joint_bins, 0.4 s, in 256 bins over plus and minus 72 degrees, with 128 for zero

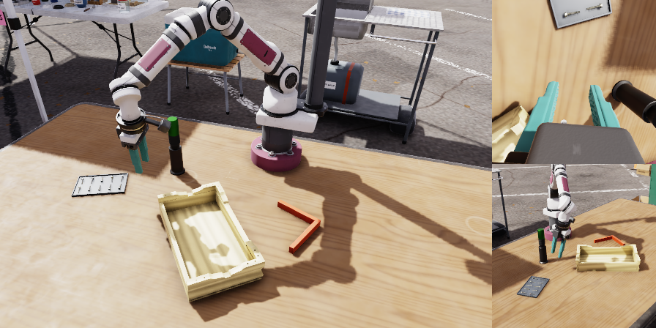R joints 37 43 83 -35 73 35, 318 -309 114, -22 -11 -97, -97 -8 23, 34. Camera 1044 201 688, -79 -23 -56, -29 96 2

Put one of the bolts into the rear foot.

134 145 100 118 144 170 109
